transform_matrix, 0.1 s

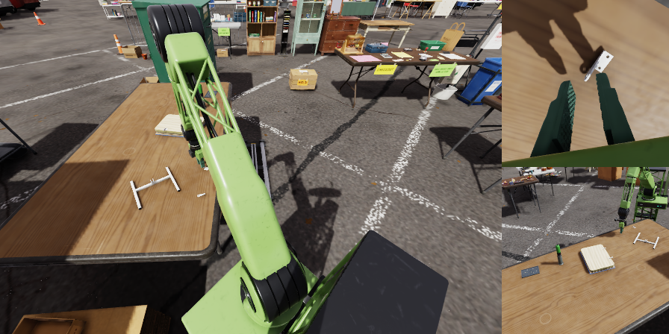R 761 -202 22, 0 -1 -100, -100 8 0, 26. Base. Camera -2 138 790, 51 -49 -71, -70 -72 0
matrix: -0.075 -0.997 0.002 0.761 -0.997 0.075 -0.006 -0.202 0.006 -0.002 -1.000 0.022; gripper: 0.026
base: 0.000 0.000 0.000

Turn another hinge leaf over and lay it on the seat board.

matrix: 0.245 -0.969 0.004 0.761 -0.969 -0.245 -0.006 -0.202 0.007 -0.002 -1.000 0.023
